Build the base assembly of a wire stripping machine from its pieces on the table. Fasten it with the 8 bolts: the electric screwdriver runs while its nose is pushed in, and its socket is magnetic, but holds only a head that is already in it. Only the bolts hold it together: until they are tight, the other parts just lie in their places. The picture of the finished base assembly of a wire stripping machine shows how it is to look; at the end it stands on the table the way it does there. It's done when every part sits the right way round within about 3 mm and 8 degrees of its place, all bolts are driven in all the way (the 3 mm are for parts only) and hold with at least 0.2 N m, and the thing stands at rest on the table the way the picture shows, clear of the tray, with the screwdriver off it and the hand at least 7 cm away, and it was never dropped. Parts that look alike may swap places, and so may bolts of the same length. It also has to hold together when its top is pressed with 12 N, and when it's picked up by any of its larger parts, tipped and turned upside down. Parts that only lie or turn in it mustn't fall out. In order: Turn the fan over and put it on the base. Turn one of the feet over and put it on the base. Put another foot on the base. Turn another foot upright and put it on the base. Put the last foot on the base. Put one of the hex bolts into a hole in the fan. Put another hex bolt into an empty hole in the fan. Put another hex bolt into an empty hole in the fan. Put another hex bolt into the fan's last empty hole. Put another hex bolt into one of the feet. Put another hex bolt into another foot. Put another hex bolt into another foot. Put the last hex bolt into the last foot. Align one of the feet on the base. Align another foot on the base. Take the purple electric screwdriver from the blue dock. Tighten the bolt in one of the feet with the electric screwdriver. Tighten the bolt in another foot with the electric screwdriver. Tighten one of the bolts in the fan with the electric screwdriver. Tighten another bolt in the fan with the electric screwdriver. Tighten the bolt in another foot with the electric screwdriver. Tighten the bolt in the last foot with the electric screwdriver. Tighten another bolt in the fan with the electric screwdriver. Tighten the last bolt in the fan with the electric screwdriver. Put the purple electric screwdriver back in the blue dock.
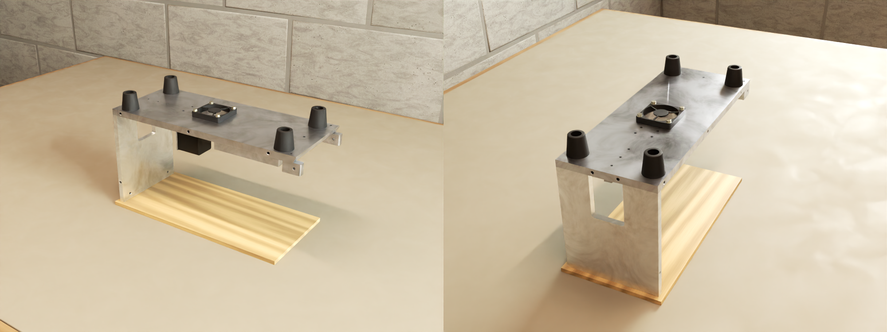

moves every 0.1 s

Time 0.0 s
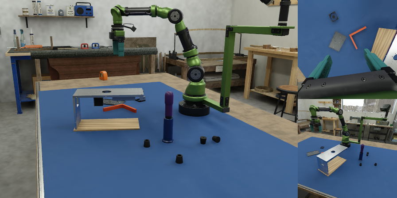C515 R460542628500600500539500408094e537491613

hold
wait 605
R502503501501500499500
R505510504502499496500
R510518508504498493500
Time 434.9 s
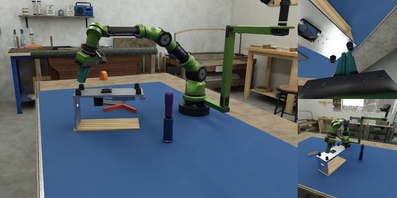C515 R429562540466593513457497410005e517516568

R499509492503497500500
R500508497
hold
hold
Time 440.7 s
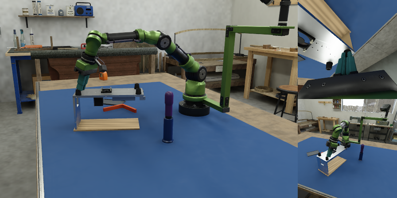C515 R429569537466593514458498409005e517518566

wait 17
R499501499500499499500
R499501499500498498500
hold
hold
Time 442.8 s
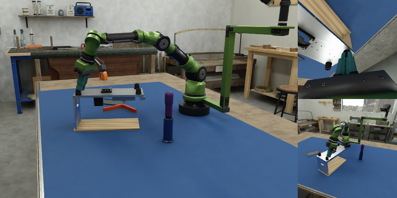C515 R429569537467594513460499408005e516519566

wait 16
R500500501
R500500501500501501500
hold
hold
hold
hold
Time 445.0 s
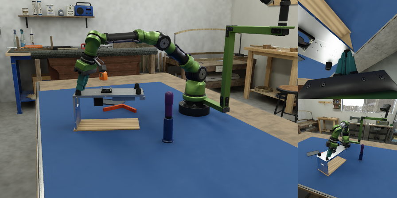C515 R429569537467593513459498409005e516518566

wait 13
R500500500500500500510
hold
hold
hold
hold
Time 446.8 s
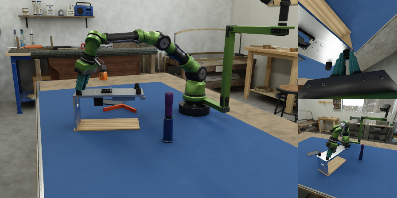C515 R429569537467593513459498409015e516518566

hold
hold
hold
hold
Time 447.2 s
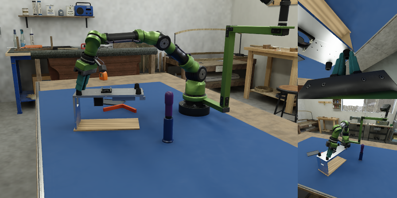C515 R429569537467593513459498409015e516518566

hold
hold
hold
hold
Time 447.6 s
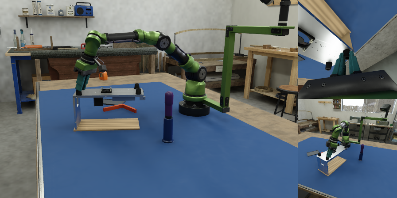C515 R429569537467593513459498409015e516518566

hold
hold
hold
hold
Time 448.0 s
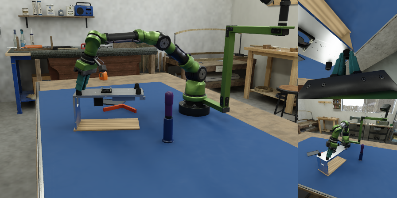C515 R429569537467593513459498409015e516518566

hold
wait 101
R500500500500500500527
R500498500
R500496500
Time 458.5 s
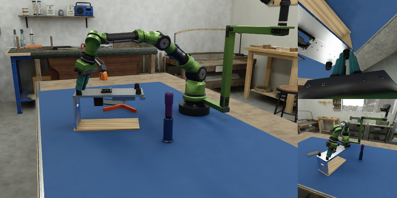C515 R429569537467593513459498409015e516518566

R499494500500502501500
R498495501501504501500
R497497502502508501500
R495499504503512502500
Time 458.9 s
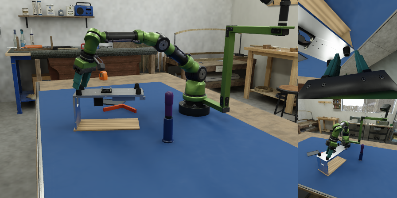C515 R428567538466593517453499412042e515521565

R495500505503513503500
R496502504502511503500
R497502502501507502500
R499501501
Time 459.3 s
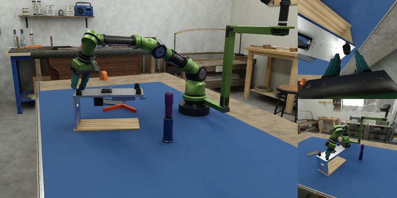C515 R426567539466591525440500420042e512527563

hold
hold
hold
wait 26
R500505500
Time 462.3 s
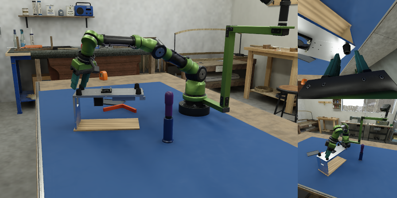C515 R426567539466591525439500420042e512527563

R500511501
R500513500
R500511499
R500508500
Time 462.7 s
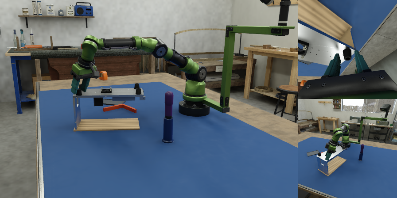C515 R426572539466591525439500421042e513526563

R500505500
R500503499
hold
hold
R500500501500500500475
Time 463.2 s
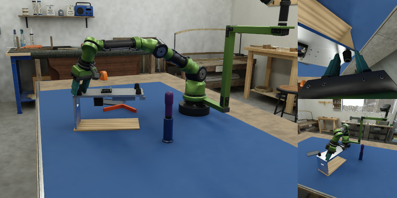C515 R426574539466591525439500420042e513526562

hold
hold
hold
hold
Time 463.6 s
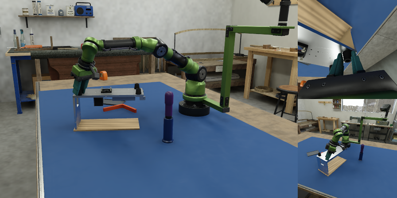C515 R426574539466591525439500420024e513526563

hold
hold
R500500500500500500492
hold
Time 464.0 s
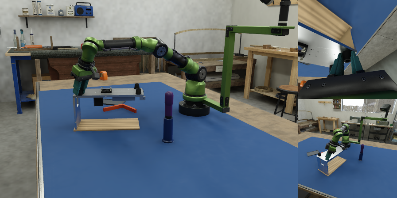C515 R426574539466591525439500420023e513526563

hold
hold
hold
hold
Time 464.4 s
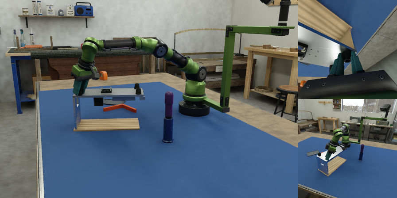C515 R426574539466591525439500420023e513526563

hold
hold
hold
hold
